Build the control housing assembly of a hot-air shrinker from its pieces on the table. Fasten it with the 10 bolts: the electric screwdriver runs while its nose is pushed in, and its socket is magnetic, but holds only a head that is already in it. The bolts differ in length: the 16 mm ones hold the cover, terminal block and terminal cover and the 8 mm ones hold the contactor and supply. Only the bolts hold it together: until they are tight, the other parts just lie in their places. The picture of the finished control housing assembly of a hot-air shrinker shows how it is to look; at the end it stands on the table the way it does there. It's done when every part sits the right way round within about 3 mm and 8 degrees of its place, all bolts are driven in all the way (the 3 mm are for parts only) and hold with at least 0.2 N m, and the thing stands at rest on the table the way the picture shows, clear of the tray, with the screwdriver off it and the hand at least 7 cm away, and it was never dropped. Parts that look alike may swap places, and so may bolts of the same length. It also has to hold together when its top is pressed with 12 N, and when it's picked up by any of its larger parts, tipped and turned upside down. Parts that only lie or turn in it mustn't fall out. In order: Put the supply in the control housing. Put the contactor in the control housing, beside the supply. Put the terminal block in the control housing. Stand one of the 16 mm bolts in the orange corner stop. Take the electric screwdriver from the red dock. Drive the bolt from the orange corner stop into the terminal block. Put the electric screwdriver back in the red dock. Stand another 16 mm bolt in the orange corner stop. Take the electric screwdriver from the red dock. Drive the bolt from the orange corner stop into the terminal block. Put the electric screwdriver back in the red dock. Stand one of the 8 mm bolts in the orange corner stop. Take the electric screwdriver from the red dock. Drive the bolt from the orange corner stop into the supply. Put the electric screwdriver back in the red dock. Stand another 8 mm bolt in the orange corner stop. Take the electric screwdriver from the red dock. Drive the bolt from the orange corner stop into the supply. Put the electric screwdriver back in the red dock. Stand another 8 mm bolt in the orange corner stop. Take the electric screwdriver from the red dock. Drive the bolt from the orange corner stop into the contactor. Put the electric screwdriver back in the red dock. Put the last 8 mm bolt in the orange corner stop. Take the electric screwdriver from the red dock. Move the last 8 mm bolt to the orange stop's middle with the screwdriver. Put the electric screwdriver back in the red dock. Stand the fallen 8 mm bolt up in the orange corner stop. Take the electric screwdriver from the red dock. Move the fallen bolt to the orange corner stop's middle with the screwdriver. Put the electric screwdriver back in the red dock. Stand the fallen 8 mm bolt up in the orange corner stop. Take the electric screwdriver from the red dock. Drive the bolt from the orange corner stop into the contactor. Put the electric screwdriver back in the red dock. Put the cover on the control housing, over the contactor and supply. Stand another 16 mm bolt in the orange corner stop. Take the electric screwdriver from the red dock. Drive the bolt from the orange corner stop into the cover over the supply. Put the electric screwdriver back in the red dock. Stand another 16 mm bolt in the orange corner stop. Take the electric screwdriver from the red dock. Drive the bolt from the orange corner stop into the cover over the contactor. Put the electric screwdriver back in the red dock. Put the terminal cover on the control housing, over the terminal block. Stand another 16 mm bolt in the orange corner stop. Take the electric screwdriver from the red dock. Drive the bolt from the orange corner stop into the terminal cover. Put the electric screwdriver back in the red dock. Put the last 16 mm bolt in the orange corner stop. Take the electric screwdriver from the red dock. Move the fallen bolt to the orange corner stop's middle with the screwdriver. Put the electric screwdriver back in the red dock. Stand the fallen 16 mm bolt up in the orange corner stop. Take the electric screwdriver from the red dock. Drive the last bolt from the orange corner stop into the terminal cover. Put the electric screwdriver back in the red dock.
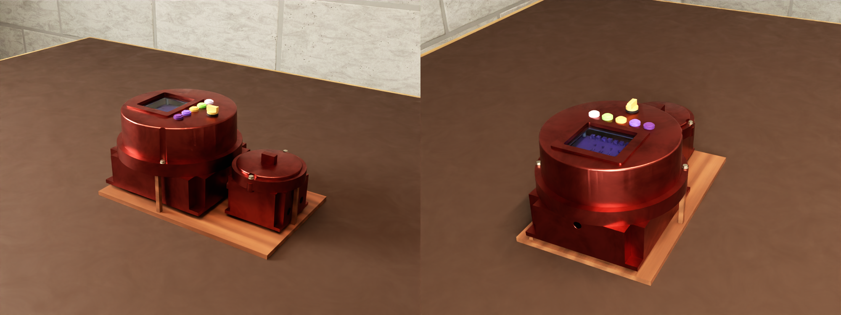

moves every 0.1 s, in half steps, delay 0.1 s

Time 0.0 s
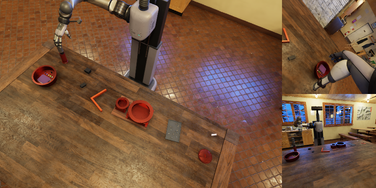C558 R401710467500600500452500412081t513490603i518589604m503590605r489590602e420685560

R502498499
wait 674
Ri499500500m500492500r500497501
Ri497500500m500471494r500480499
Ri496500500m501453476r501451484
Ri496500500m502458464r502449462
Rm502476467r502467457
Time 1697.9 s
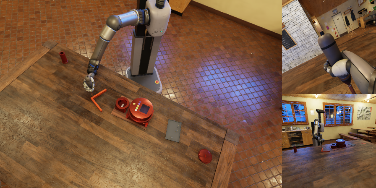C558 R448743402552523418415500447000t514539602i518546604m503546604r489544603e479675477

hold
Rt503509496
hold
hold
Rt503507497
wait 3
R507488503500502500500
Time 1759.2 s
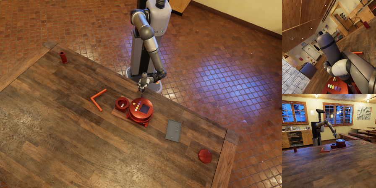C558 R526735402475491404403507525000t514540601i518546604m504545603r489543602e528679465

R502496492507500500500
R500496486513500499500
R501498478518500498500
R500498474521500499500
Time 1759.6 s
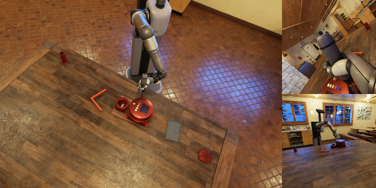C558 R526735400475496403403506525000t514540601i518546604m504545603r489543602e527679465

R500498474523500500500
R500500474523500500500
R501500476521500499500
R503500482516500499500
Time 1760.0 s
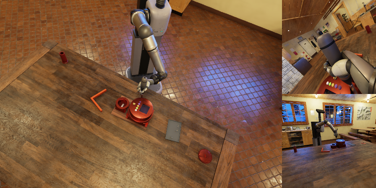C558 R525736395475509404403503526000t514540601i518546604m504545603r489543602e526678465

R502498492
hold
hold
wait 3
Rt505507497
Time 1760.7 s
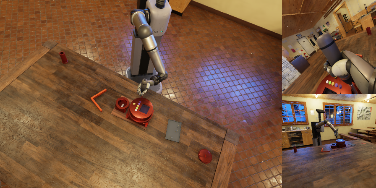C558 R525736393475514404403502526000t514540601i518546604m504545603r489543602e525678465

hold
hold
hold
Rt504506498
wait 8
Rt505510496i498489495
R501500502t506519490i498484492m500497499r501498500
R501502502t506523487i498482491m500495498r501498499
R502504503
R502504503t507520488i499481490
R501504502r500499500
R501504502
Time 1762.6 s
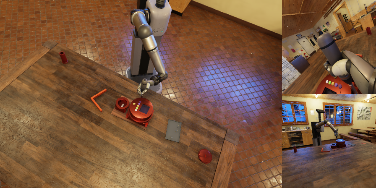C558 R526736393475515404403502526000t513543600i518546604m503542602r490542601e525678465

hold
R501506502t507518489
hold
hold
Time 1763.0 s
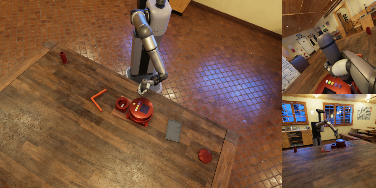C558 R526737393475515404403502526000t513543600i517546604m503542602r490543602e525678465

hold
hold
hold
R501504502
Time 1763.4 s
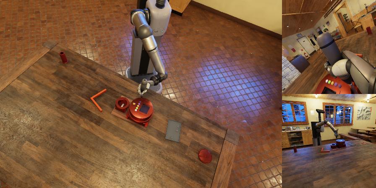C558 R526737393475515404403502525000t513543600i517546604m503542602r490543602e525678465

Rt507518490
hold
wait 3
Ri500480490e491510494
Ri500480489
